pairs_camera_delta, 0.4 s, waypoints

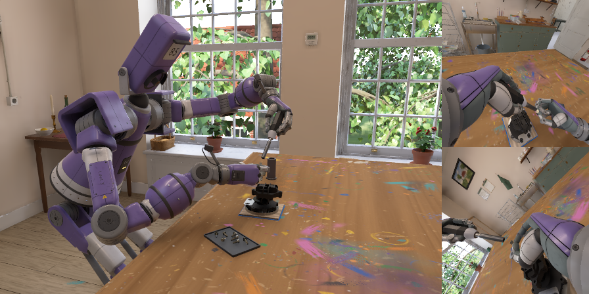R 133 66 1169, 57 -9 81, 82 12 -56, 0, tips 18 40 106, 19 54 107, 7 45 63, -10 43 56. L 183 -58 1212, -36 87 -34, -88 -20 43, 22, tips 14 -27 124, 24 -64 125, 6 -63 126, -10 -43 56. Base. Camera 1256, -1 -97 -22

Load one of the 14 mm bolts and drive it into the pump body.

R: position x=+0 y=+0 z=+0 thumb thumb_x=+0 thumb_y=+4 thumb_z=-1 index index_x=+1 index_y=-6 index_z=-4 middle middle_x=+0 middle_y=+0 middle_z=+1 ring ring_x=+0 ring_y=-1 ring_z=+0 | L: position x=-7 y=+13 z=-4 rotation rx=+0.6 ry=+0.1 rz=-0.3 grip=-15 thumb thumb_x=+5 thumb_y=-29 thumb_z=-10 index index_x=-3 index_y=+16 index_z=-6 middle middle_x=+0 middle_y=+11 middle_z=-5 ring ring_x=+0 ring_y=+1 ring_z=+0 | base forward=+0 left=+0 turn_left=+0.0
